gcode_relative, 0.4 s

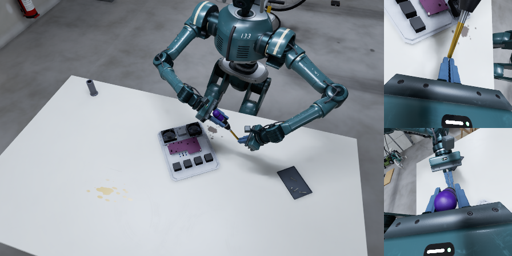R 450 167 217, -19 87 -45, 98 14 -14, 32. L 422 257 109, -2 -64 -77, -97 -16 16, 2. Base. Camera 1160 492 1136, -51 -36 -78, -58 82 0

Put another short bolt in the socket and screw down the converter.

T1 G91 G1 X-2.0 Y-3.1 Z3.7 A-0.2 B0.0 C-0.4 S0.0
T2 G91 G1 X0.0 Y0.0 Z0.0 A0.0 B0.0 C0.0 S0.2
